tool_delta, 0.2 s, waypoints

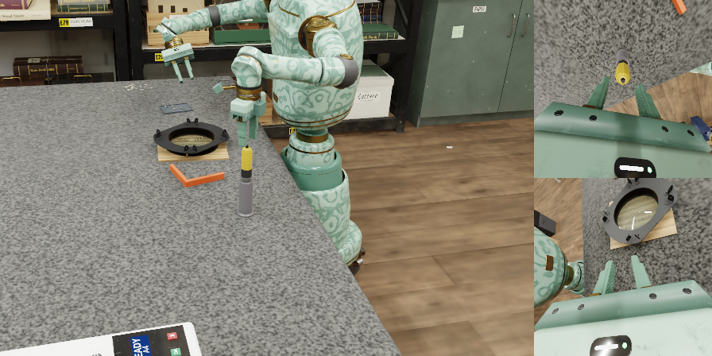R -267 807 2264, 37 67 -64, -93 25 -27, 30. L -25 736 1600, 1 100 1, 47 -1 88, 46. Base. Camera 975, 2 47 88, 100 -4 0

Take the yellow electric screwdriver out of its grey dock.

R500500500 L499498527501499500500 B500500500
